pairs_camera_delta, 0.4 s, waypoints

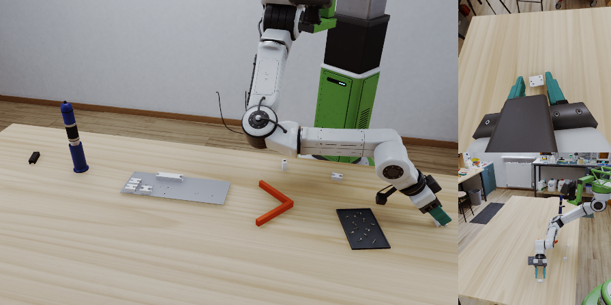R 549 157 1037, 71 60 37, -1 53 -85, 44. Base. Camera 721, 0 -85 -53

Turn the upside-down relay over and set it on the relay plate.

position x=-1 y=+14 z=+8 | base forward=+0 left=+0 turn_left=+0.0
